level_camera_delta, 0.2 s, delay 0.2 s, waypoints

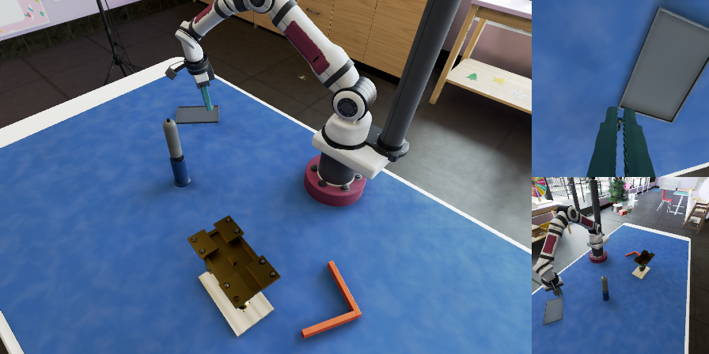R -174 646 929, 11 99 9, -33 -5 94, 6. Camera 724, 2 73 69, 100 -2 0

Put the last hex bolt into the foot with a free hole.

R521449417504419474494
